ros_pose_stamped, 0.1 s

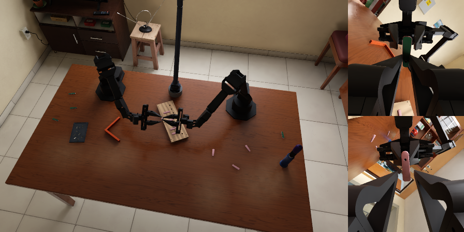R 367 -26 191, -1 100 0, -70 -1 72, 26. L 348 -5 174, 0 -100 -1, -70 -1 71, 10. Camera 1114 200 1395, -54 -10 -83, -18 98 -1
right_pose: {position: {x: 0.3668, y: -0.0258, z: 0.1907}, orientation: {x: -0.269, y: 0.653, z: 0.657, w: 0.264}}
right_gripper: {position: 0.0255}
left_pose: {position: {x: 0.3483, y: -0.0050, z: 0.1745}, orientation: {x: 0.657, y: -0.270, z: 0.269, w: 0.650}}
left_gripper: {position: 0.0099}

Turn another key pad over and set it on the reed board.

right_pose: {position: {x: 0.3670, y: -0.0254, z: 0.1903}, orientation: {x: -0.269, y: 0.654, z: 0.656, w: 0.264}}
right_gripper: {position: 0.0156}
left_pose: {position: {x: 0.3483, y: -0.0049, z: 0.1743}, orientation: {x: 0.657, y: -0.270, z: 0.268, w: 0.650}}
left_gripper: {position: 0.0000}
